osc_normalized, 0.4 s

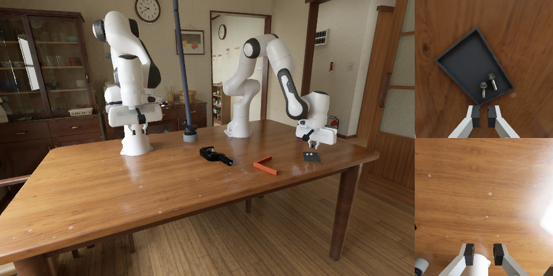R 470 -371 990, 0 1 -100, 10 -99 -1, 26. L 566 500 812, -1 0 -100, -97 -24 1, 10. Camera 1354 -440 1218, -88 37 -30, 39 92 -3

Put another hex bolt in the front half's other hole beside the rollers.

[0.000, 0.000, 0.000, 0.000, 0.000, 0.000, 0.36, -0.001, -0.005, -0.144, 0.000, 0.000, 0.000, 0.76]
